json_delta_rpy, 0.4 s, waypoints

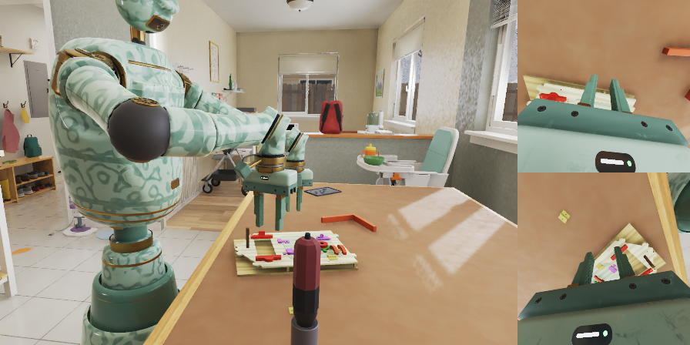R 453 -201 148, 0 0 -100, -94 35 0, 37. L 489 131 82, 0 0 -100, 97 25 0, 24. Base. Camera 537 -912 410, -15 97 -20, 99 15 0

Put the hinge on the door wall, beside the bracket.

{"right": {"position": {"x": 71.1, "y": -76.2, "z": -57.1}, "rotation": {"roll": 0.0, "pitch": 0.0, "yaw": -0.1}, "grip": 0.41}, "left": {"position": {"x": -41.5, "y": 59.5, "z": 70.7}, "rotation": {"roll": 0.0, "pitch": 0.2, "yaw": 0.1}}, "base": {"forward": 0.0, "left": 0.1, "turn_left": 0.0}}
